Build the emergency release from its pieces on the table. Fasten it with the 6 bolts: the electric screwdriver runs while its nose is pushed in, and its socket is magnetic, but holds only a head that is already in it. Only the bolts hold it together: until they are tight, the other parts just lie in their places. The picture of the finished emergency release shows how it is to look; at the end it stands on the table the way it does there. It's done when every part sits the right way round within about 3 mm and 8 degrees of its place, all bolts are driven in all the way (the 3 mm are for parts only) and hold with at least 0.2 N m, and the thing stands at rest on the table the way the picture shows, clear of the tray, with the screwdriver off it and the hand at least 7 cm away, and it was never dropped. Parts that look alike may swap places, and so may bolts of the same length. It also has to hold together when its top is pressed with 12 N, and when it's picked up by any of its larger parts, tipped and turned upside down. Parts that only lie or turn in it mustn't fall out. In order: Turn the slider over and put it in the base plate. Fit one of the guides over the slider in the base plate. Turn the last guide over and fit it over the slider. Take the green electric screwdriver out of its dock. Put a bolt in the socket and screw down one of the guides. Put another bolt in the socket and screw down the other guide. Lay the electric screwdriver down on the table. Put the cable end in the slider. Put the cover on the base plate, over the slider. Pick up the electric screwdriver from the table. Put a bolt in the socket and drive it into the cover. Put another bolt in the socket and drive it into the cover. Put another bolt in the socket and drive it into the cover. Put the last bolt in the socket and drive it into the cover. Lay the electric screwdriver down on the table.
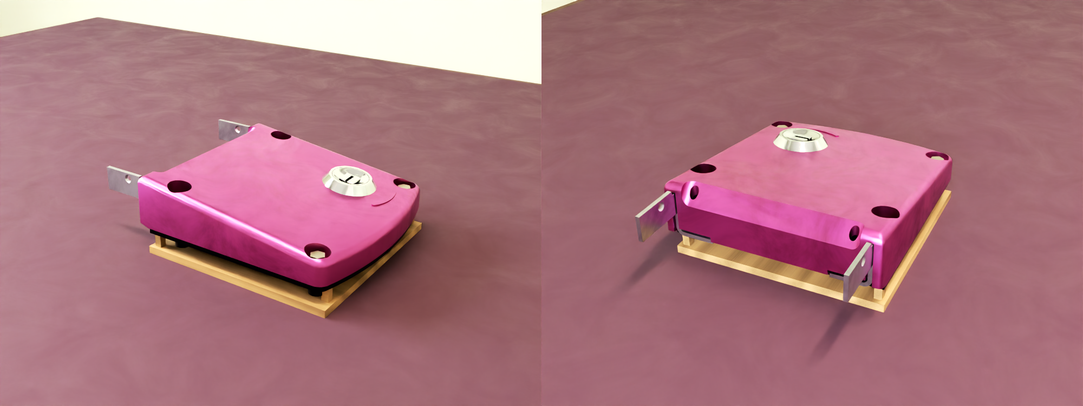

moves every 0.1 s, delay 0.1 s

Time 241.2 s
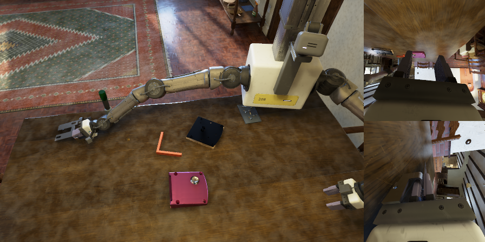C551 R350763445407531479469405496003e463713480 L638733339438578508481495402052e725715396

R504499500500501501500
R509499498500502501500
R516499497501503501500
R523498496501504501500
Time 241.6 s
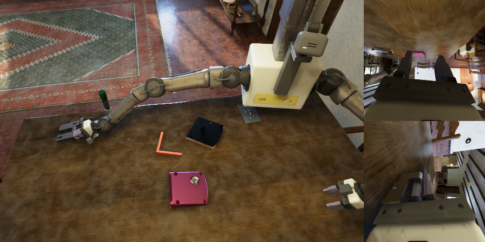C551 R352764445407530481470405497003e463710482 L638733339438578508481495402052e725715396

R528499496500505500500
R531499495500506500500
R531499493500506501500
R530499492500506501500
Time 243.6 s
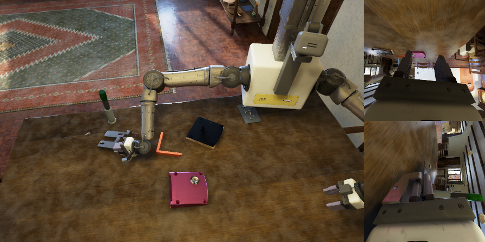C551 R409763426407530520471405509003e462704484 L638733339438578508481495402052e725715396

R499473501
R498464501
R499461500
R500462500e500490512
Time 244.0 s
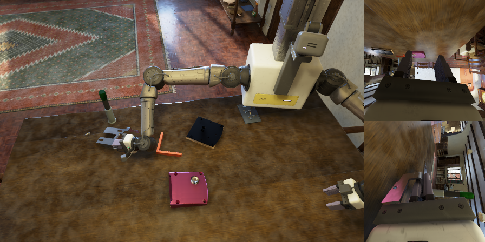C551 R410754426407530520472405510003e462700487 L638733339438578508481495402052e725715396

R500470500
R499482500
R499491500
R500497500
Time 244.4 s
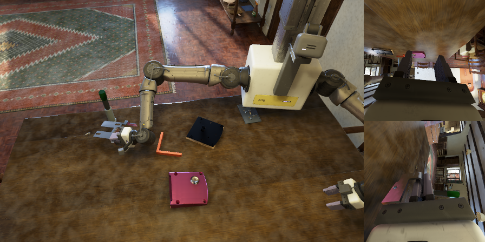C551 R410742426407530520472405510003e462696491 L638733339438578508481495402052e725716396

hold
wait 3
R500499500501500500500
hold
R499499500
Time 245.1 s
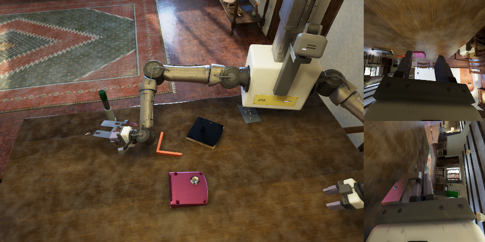C551 R410741426407530520471405510003e462696491 L638733339438578508481495402052e725716396

hold
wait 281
R500498500 L500499500
R500495500 L500496500e500494501
R500489500 L500490500
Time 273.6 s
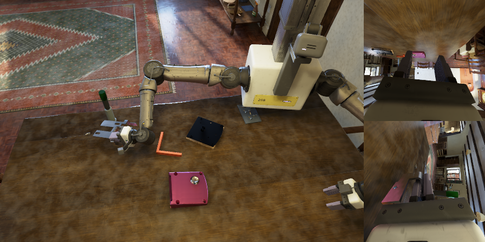C551 R410741426407530520471405510003e462696491 L638733339438578508481495402052e725716396

R499482500e500485500 L499483499e500482500
R500478500e500481500 L499479500e500477500
R500471500e500472499 L500471500e500470500
R500469499e500469499 L500471500e500470501
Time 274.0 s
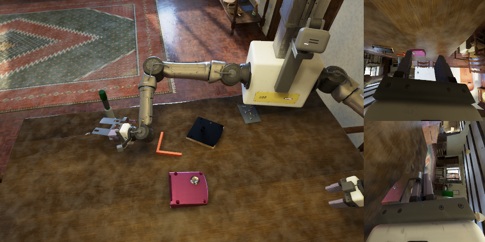C551 R410734426407530520471405510003e462690491 L638726339438578508481495402052e725709396

R499466500e500466499 L500467500e500466501
R499464500e500464500 L500464500e499464501
R500462500e499463500 L500462500e499462502
R500462500e499463500 L500464500e498463502
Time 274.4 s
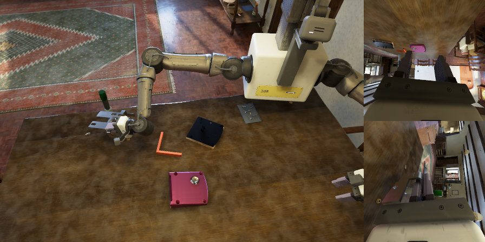C551 R410721426407530520471405510003e462676491 L638713339438578508481495402052e726696395

R500464500e499465500 L499466500e497465503
R499466500e498468500 L499468500e497467503
R500470500e498471500 L500471500e497470504
R500476500e497476500 L500476500e497475504
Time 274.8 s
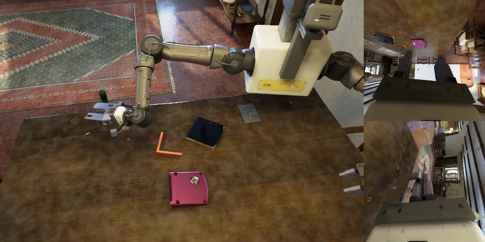C551 R410706426407530520471405510003e463661491 L638698339438578508481495402052e726681395

R500481500e497481500 L500482500e496481504
R499486500 L499487500e496487504
R500493500 Le497493504
R500498500e498500500
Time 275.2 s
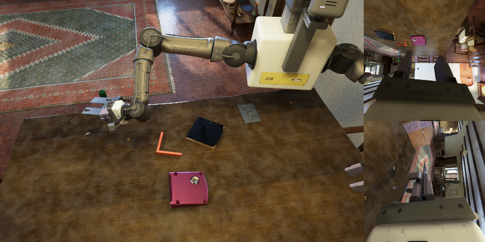C551 R410697426407530520471405510003e463652491 L638690339438578508481495402052e726673395

hold
hold
hold
hold
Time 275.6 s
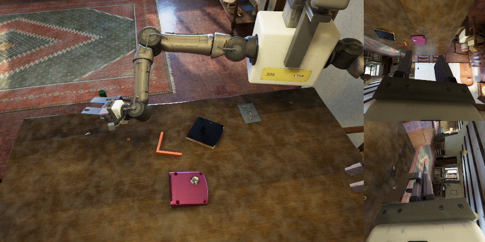C551 R410698426407530520471405510003e462652491 L638690339438578508481495402052e726672395

hold
hold
R499501500
R497506501
R491517502501499499500
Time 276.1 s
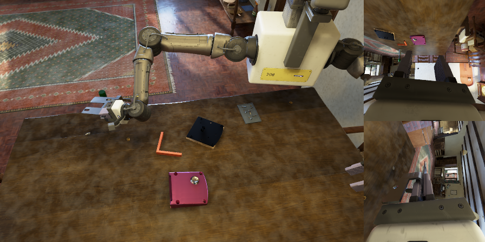C551 R410698426407530520471405510003e462653491 L638689339438578508481495402052e726672395

R486529503500498498500
R480541505500497498500
R478549505500496497500
R478551505500496497500
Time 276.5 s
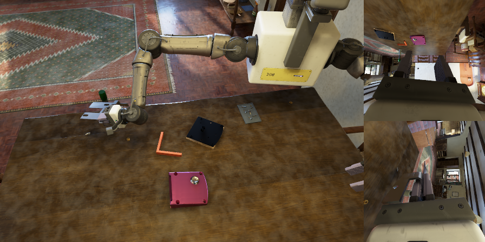C551 R403712427407533517468406509003e462657488 L638689339438578508481495402052e726672395

R479551504500496497500
R479550504500497497500
R479548503500497497500
R480543503500497498500
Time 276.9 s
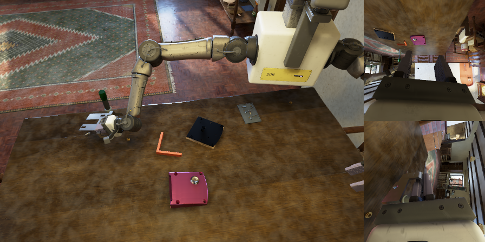C551 R395731428408537512464407508003e462665485 L638689339438578508481495402052e726671395

R481539503
R481533503
R481528503
R483522503501500500500
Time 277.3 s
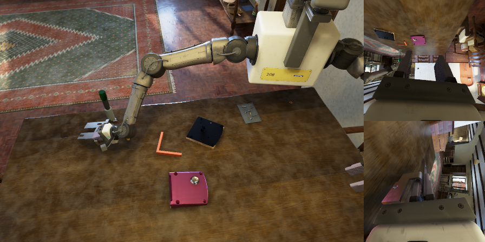C551 R386748430408539509461408508003e464678479 L638689339438578508481495402052e726671395

R487517502
R492510500
R496504499500500500500
hold
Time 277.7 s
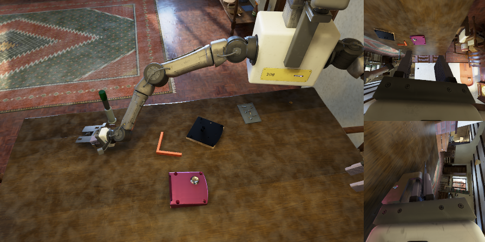C551 R381756430409540509461408507003e467687474 L638689339438578508481495402052e726671395

hold
hold
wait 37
R500500500
R500501499
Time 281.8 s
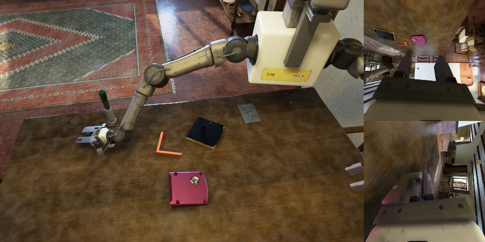C551 R381756430409540509461408508003e467687474 L638689339438578508481495402052e726671395

R500504499
R500507499
R501509500
R501509500
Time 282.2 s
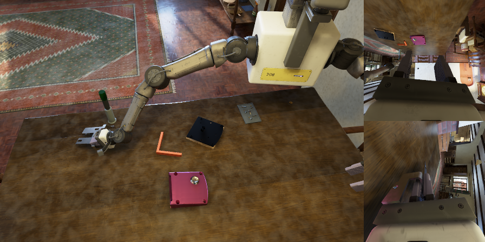C551 R381758430409540509461408508003e468689473 L638689339438578508481495402052e726671395

R500505500
R500502499
hold
R502500499
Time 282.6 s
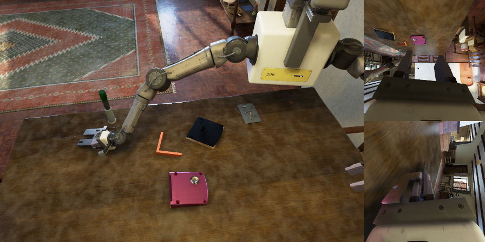C551 R381761430409540509460408508003e469691472 L638689339438578508481495402052e726671395

R508500498
R516499497
R523499495
R527499493
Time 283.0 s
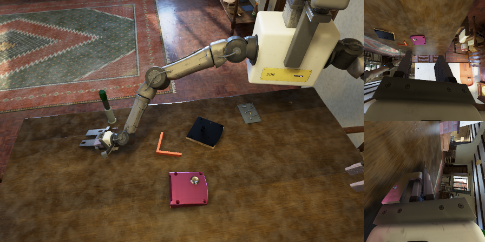C551 R386761429409540509461408508003e468690473 L638689339438578508481495402052e726671395

R529500492
R530500492
R530500492
R530499492
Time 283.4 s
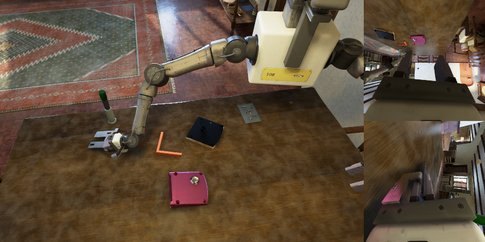C551 R398761426409540509461408508003e467687476 L638689339438578508481495402052e726671395

R530500492
R527500494
R518499495
R509495497
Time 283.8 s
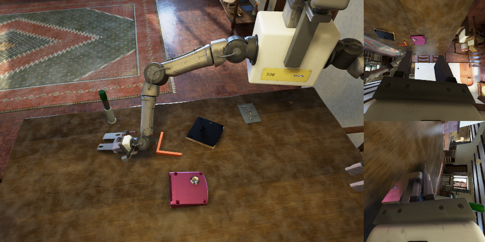C551 R410761423409540509461408508003e467686477 L638689339438578508481495402052e726671395

R502486498
R499476499
R498467499
R498462499
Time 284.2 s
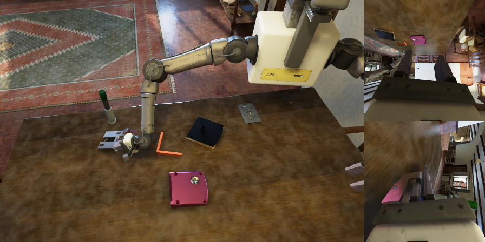C551 R411755422409540509461408508003e466683478 L638689339438578508481495402052e726671395

R499462500
R499467500
R499478500
R499488500
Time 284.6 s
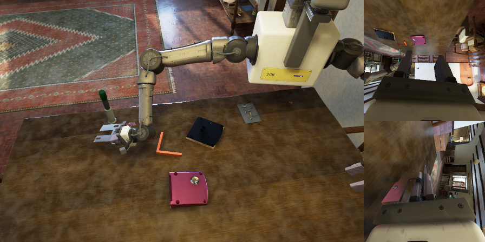C551 R411740422409540509461408508003e463673482 L638689339438578508481495402052e726671395

hold
hold
hold
hold
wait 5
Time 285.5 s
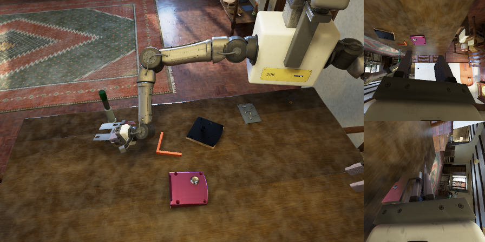C551 R411739422409540509461408508003e463671482 L638689339438578508481495402052e726671395

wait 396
R500497501
R500495501
R499484504
R498472506500501501500
R496461509500502501500
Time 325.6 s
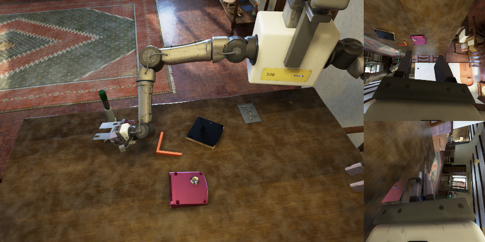C551 R411735423409540509461408508003e462666485 L638689339438578508481495402052e726671395

R496456510
R496451512501502500500
R495449514501503501500
R494449516501503501500e504468519
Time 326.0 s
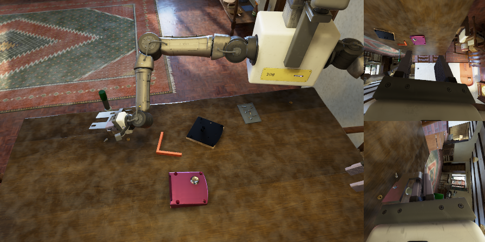C551 R410719427409540511461408509003e462655489 L638689339438578508481495402052e726671395

R494451517500503501500
R494451520500504500500
R494450523501505500500
R494453526501505501500
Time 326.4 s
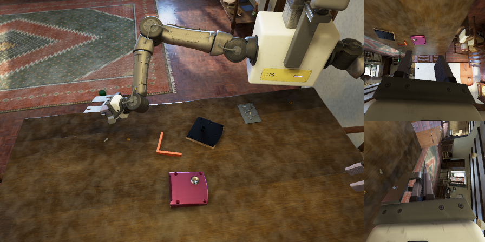C551 R408696435410540516461409512003e466638500 L638689339438578508481495402052e726672395

R494459528501505501500 L500500500
R493465531501506501500e512476521
R491470536500507500500
R490483540500508500500
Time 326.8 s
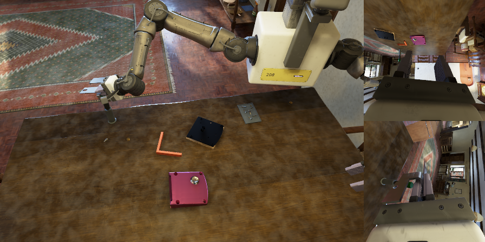C551 R406681446411540523463408514003e469629506 L638689339438578508481495402052e726672395

R489496541501508501500
R490512540501508501500
R491524537501507500500
R493534530501506500500e497509502
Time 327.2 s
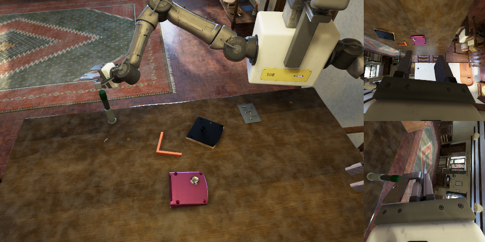C551 R401679463414540532465408518003e474622512 L638689339438578508481495402052e726672395

R494539522501504500500
R497538515501503500500
R499533513501502500500
R500522508
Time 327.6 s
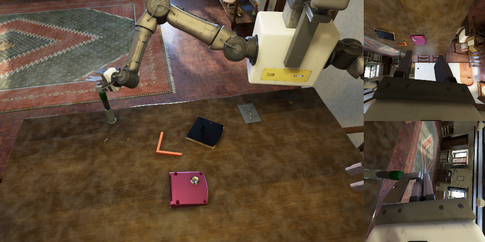C551 R399694473416540538466408520003e472627512 L638689339438578508481495402052e726672395

R499511504501501500500
hold
hold
hold
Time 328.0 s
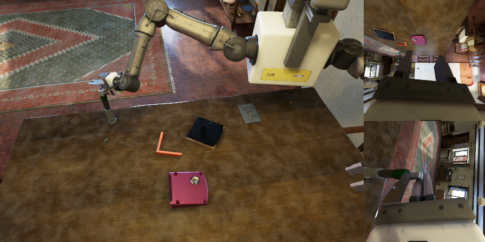C551 R399701475417540539466408521003e470629510 L638689339438578508481495402052e726672395

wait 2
B498500499
B492498493
B483496483
B471493472
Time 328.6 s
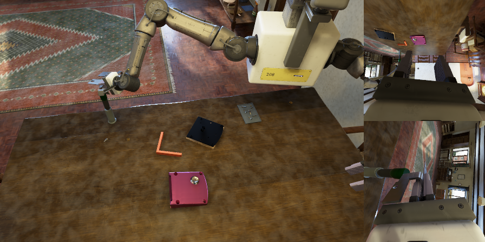C551 R399701477417540540466408521003e470629512 L637689340438578508480495402052e725672396

B461490463
B452486456
B445483449
B440479444
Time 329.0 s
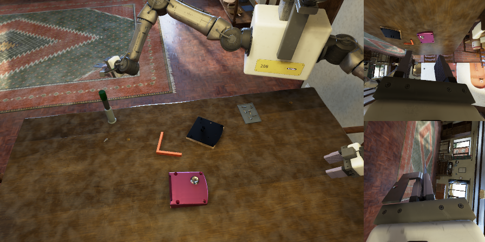C551 R396701522423540549468408525003e472629553 L617689357440578516469495405052e708672403

B438475439
B437471437
B438469438
B441467440
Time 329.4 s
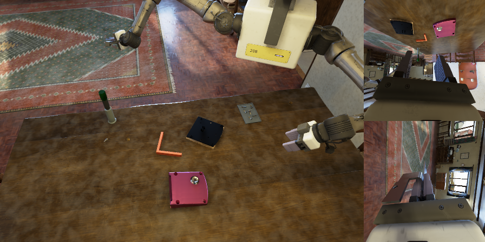C551 R399701588432540562473408530003e478629606 L586689387443578526452495412052e684672416

B447467443
B454468449
B462471456
B469475464
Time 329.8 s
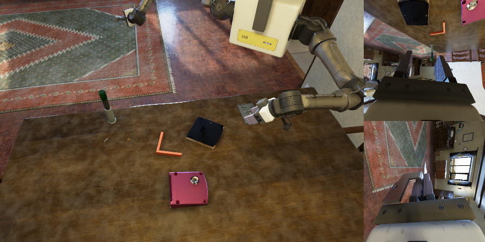C551 R405701640442540571478408533003e485629640 L562690414448578534440495420052e666672427

B477481473
B486488483
B495495492
hold
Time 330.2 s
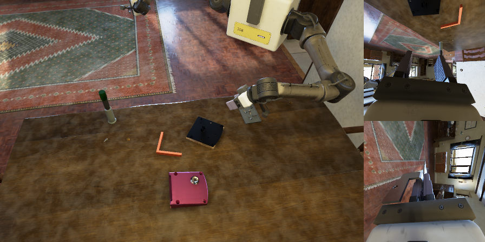C551 R411701670448540576481408535003e491629663 L549690432451578538434495425052e653672436

hold
hold
hold
hold
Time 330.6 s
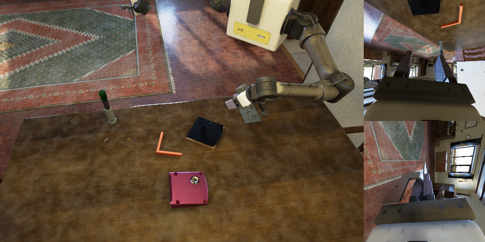C551 R412701670449540576481408535003e491629664 L549689432451578538434495425052e653672435

hold
hold
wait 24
R500499499
R501500497500500499500
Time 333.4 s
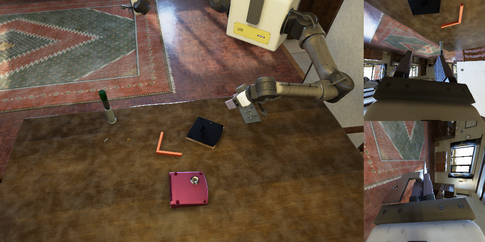C551 R412701670449540576481408535003e491629664 L548689432451578538434495425052e652672436

R504500492499500498500
R510501480496499496500
R516502468494498494500
R521504457491498492500
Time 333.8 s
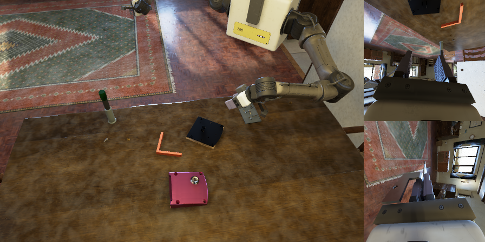C551 R415701664450545573477411539003e491628664 L548689432451578538434495425052e652672436

R523504451490498491500e501502502
R524504448489497491500
R524505448490497491500
R524506448490497490500
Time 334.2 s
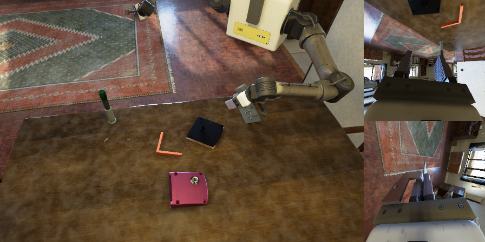C551 R425703644454562564465421551003e492629665 L548689432451578538434495425052e652672436

R525506447489497490500e492514498
R527506446488497490500
R528506446488497490500
R527504446489497490500
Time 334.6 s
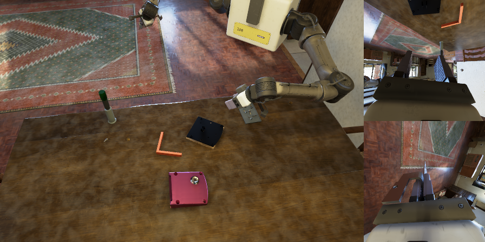C551 R436706622461577550453436561003e488634663 L548689432451578538434495425052e652672436

R526503447489497490500
R526504448489497490500
R526504449489497490500
R526503449489497490500 L500500501
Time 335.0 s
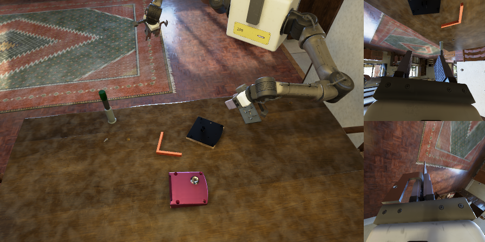C551 R447708600471589536443454568003e482642659 L548689432451578538434495425052e652672436

R526502448489497490500 L499500503499502501462
R526503448489497490500 L495501508496506504500
R526504448489498490500 L491503514493510507500
R526504448489498490500 L488505521490514510500
